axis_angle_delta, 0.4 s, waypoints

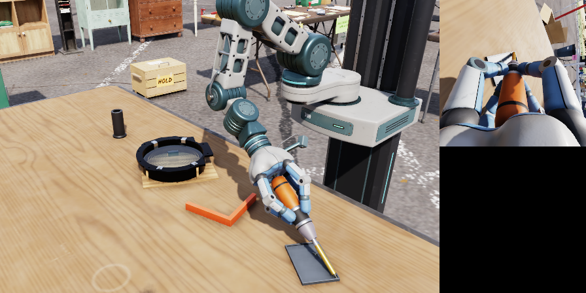R 540 237 843, 15 83 -54, 97 -1 24, 27, tips 0 -23 156, 25 0 156, 0 23 157, -23 0 157. Base. Camera 1129 654 1354, -59 -67 -45, -75 66 0

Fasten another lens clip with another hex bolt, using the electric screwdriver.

position: -0.1 -0.1 0.4; rotation: 0.84 0.04 0.54 0.1; gripper: 1.3; thumb: -0.1 2.7 -1.5; index: -3.9 -0.4 -2.7; middle: -0.5 -4.0 -2.8; ring: 4.3 -0.4 -3.3
